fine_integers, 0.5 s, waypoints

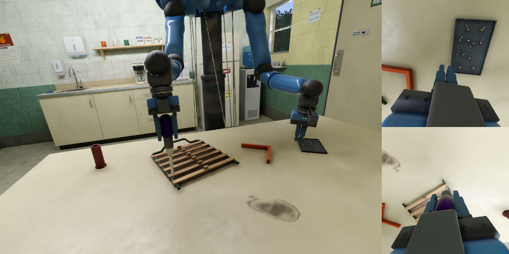R 690 -229 199, 19 4 -98, 18 -98 0, 40. L 468 316 57, -14 -3 -99, 44 89 -9, 8. Base. Camera 1224 -130 412, -94 -4 -33, -2 100 -8
69025,-22926,19928,-30962,-2740,-2958,4003,46810,31585,5710,-6922,-29259,900,797,0,0,0

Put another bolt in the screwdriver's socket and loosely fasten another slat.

68979,-22878,20058,-30965,-2737,-2962,3002,46216,35909,4068,-2936,-28708,-488,898,1,-4,-3
